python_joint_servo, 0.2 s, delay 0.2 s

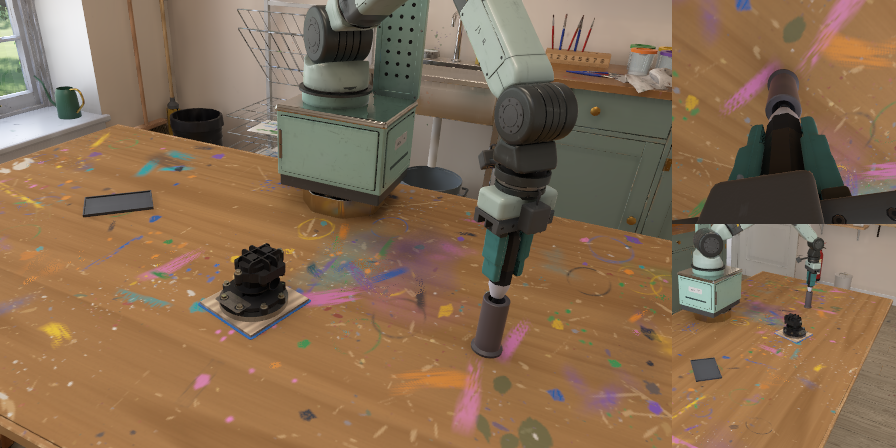R joints -51 55 -3 78 3 48 -2, 377 418 148, 0 0 -100, 76 -65 0, 30. Camera 1057 463 545, -80 -37 -47, -43 90 3
arm.servo_j([-0.898, 0.953, -0.047, 1.355, 0.054, 0.831, -0.030])
arm.gripper.move(0.030)

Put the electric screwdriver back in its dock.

arm.servo_j([-0.897, 0.960, -0.046, 1.356, 0.054, 0.825, -0.031])
arm.gripper.move(0.000)
